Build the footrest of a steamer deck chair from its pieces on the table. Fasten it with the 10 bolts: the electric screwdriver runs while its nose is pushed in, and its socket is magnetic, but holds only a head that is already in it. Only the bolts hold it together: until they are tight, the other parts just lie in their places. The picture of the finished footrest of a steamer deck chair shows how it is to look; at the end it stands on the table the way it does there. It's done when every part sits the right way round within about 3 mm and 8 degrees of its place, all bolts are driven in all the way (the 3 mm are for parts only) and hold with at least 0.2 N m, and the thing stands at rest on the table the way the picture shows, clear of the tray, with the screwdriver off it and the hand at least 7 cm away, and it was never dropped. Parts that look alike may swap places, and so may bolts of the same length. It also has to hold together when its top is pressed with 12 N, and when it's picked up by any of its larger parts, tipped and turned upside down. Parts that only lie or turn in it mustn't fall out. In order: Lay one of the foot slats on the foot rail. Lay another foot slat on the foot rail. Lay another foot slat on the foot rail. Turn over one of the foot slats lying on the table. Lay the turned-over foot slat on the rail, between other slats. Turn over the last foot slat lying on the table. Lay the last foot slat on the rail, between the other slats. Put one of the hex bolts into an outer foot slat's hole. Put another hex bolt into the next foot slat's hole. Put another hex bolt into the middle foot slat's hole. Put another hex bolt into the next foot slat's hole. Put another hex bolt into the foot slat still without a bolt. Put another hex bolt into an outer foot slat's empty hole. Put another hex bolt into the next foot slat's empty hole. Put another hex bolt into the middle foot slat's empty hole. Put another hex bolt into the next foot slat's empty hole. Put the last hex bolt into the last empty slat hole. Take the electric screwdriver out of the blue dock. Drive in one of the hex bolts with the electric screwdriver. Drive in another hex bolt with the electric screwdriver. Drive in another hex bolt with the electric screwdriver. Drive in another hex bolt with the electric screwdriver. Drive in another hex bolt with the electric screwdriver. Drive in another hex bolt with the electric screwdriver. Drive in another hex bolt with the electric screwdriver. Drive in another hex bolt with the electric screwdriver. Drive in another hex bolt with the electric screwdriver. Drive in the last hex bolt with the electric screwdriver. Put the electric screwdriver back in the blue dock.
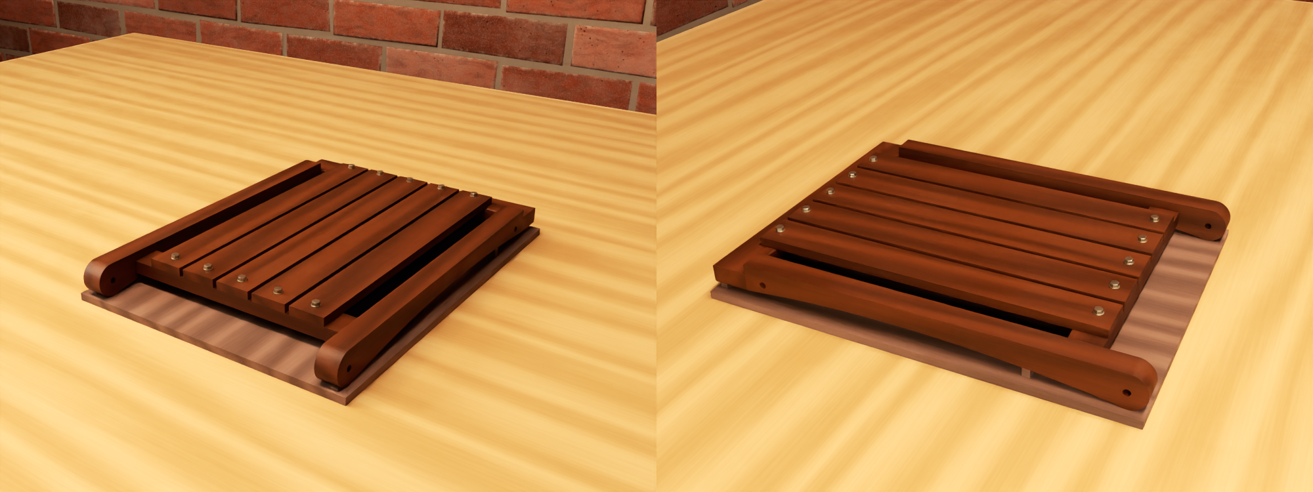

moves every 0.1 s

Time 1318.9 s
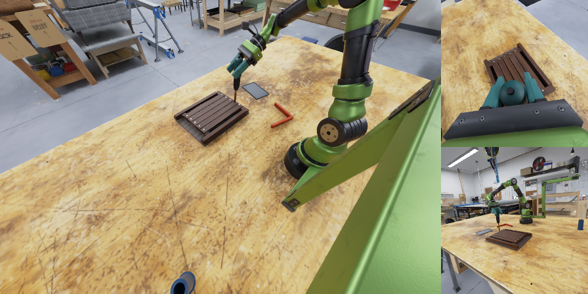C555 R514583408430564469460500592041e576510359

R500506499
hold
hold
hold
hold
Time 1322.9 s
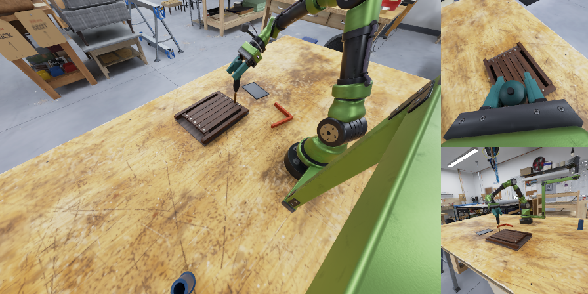C555 R514584408430564469460500592041e576511360

hold
hold
hold
hold
hold
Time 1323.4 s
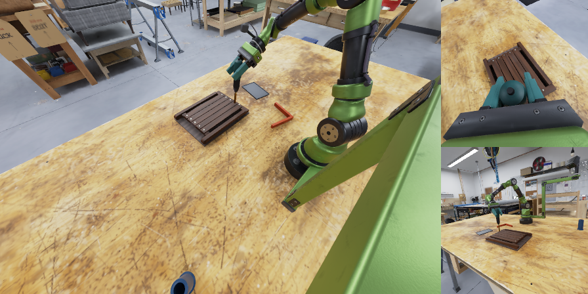C555 R514584407430564469460500592041e576511360

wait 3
R501503500500499500500
R501500499500497500500
R501497499500496500500
R501495499
R500492499
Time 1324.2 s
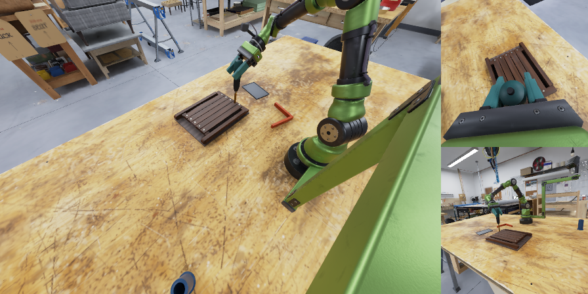C555 R515584407431564467456500590041e576511361

R500489499
R501491499
R503493498
R506496495500501500500
R509498491500503500500
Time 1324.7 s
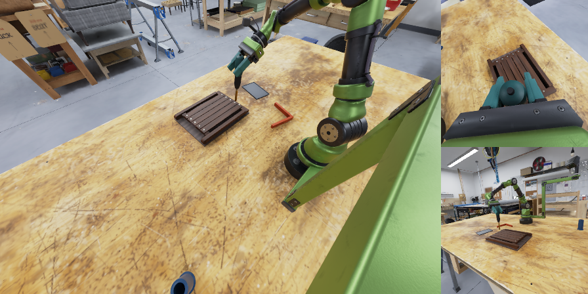C555 R515580406431564467457500590041e577509358

R511499490500503500500
R510500491
R507502493
R504502496
R502502499
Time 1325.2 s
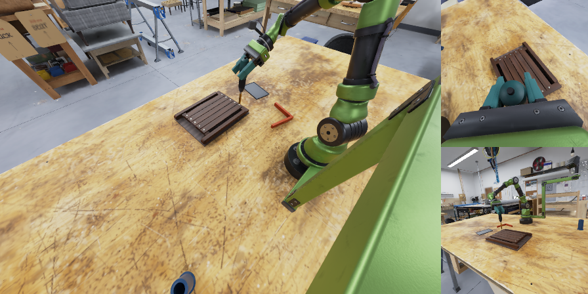C555 R520580402430564469460500591041e579507354

R501501500
hold
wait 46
R499500500
R499501501
R500502500
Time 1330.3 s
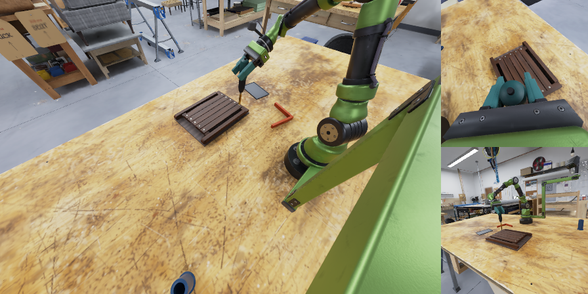C555 R520581402430564469459500591041e579507354

R501503500
R500505500
R500506501
R500507500
R501506500500500500500
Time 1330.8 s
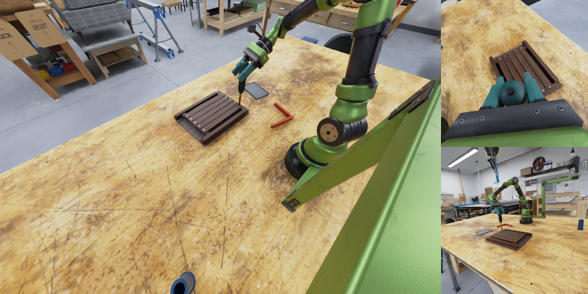C555 R520583402430564469460500591041e579507355

hold
hold
hold
hold
hold
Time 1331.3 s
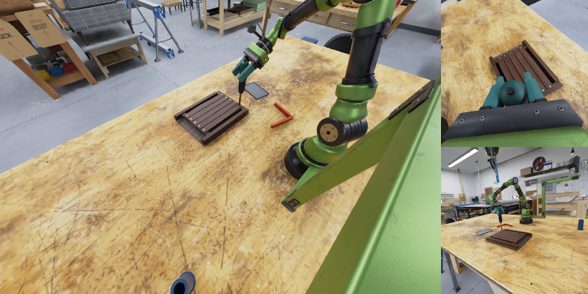C555 R520583402430564469460501592041e579508355

hold
hold
hold
R500504499
hold
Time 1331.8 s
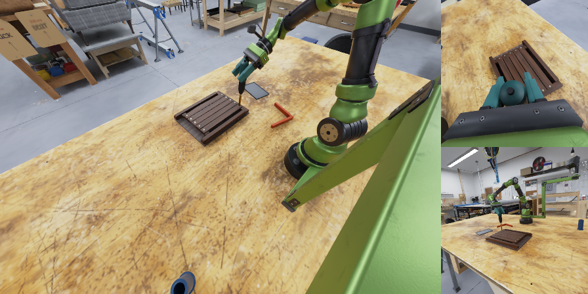C555 R520583402430564469460500592041e579508355

hold
hold
hold
hold
R501504499
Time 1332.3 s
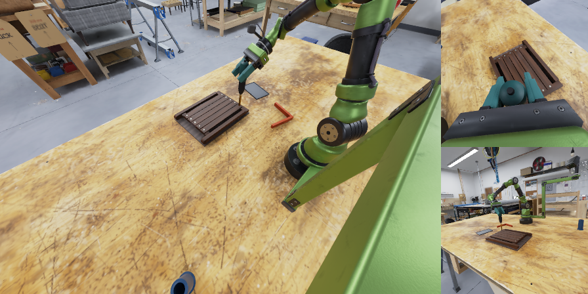C555 R520583402430564469460500591041e579508355

hold
hold
hold
R500504499
hold
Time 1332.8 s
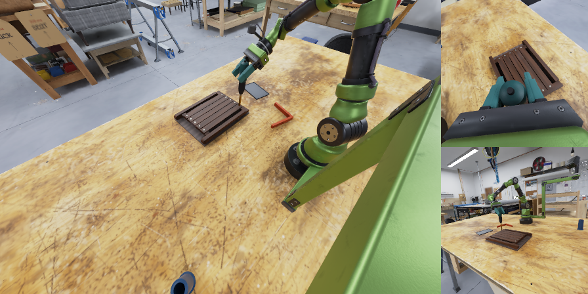C555 R520584402430564469460500591041e579508355

R500504500
hold
hold
hold
hold
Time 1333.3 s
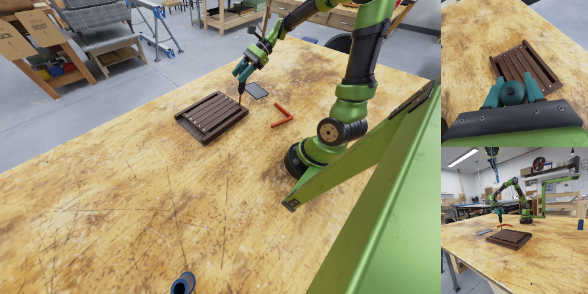C555 R520584402430564469460500591041e579508355

hold
hold
hold
R500504500
hold
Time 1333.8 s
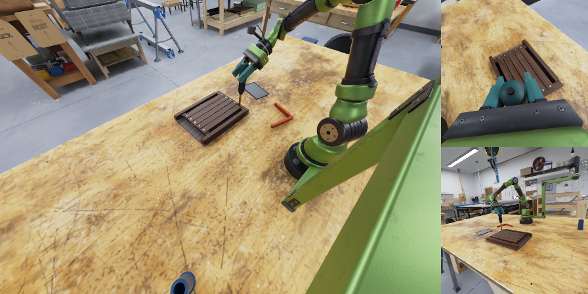C555 R520584402430564469460500591041e579508355

hold
hold
R500503499
hold
hold
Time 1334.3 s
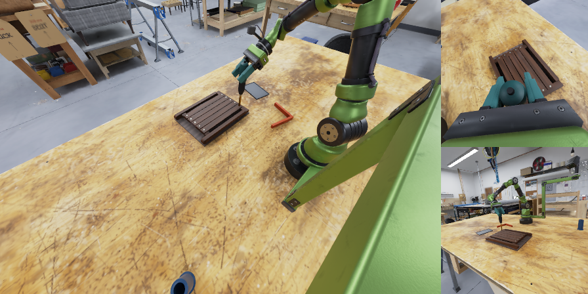C555 R520584402430564469460500591041e579508355

R500504499
hold
hold
hold
hold
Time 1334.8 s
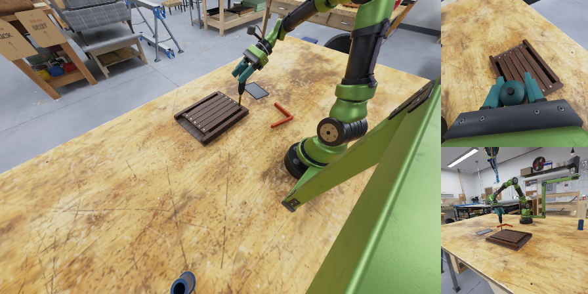C555 R520584401430564468459500591041e578508355

hold
R501503500
hold
hold
R500504500
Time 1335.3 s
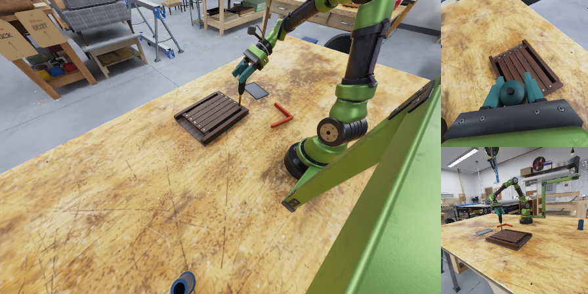C555 R520584402430564469460500591041e579508355

hold
hold
hold
hold
hold
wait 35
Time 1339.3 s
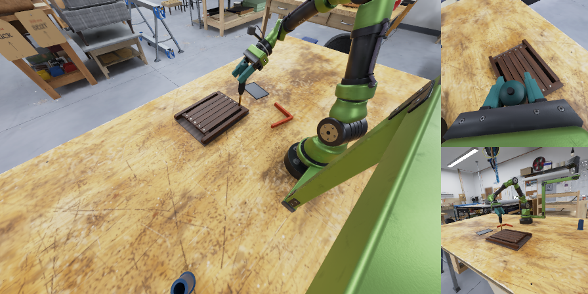C555 R520585402430564469460501591041e578508356

hold
hold
hold
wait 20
R501501499500499500500
R501498498500497500500
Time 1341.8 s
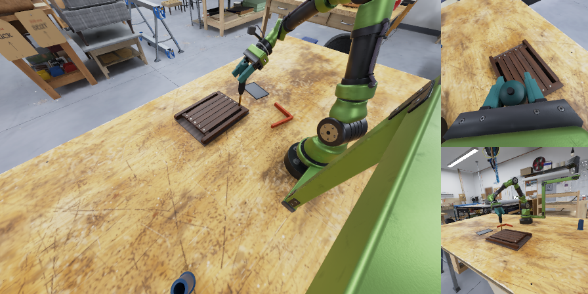C555 R520584402430564468459500591041e579508356

R501496498500497500500
R500494499
R500487500
R500480500
R500473498500498500500
